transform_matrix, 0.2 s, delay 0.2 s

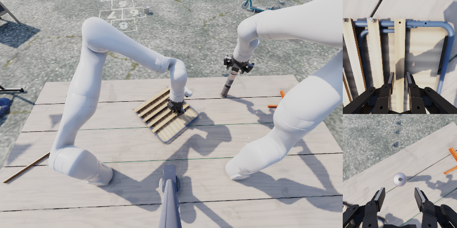R 512 -362 253, 36 -21 -91, -51 -86 0, 63. L 394 -52 43, 0 0 -100, -77 -64 0, 25. Camera -92 -3 811, 52 -2 -85, -4 -100 0
right matrix: 0.782 -0.507 0.362 0.512 -0.460 -0.862 -0.212 -0.362 0.420 -0.001 -0.908 0.253; gripper: 0.063
left matrix: 0.636 -0.772 -0.001 0.394 -0.772 -0.636 0.000 -0.052 -0.001 0.001 -1.000 0.043; gripper: 0.025

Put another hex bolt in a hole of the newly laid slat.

left matrix: 0.636 -0.772 -0.001 0.395 -0.772 -0.636 -0.001 -0.049 0.000 0.001 -1.000 0.056
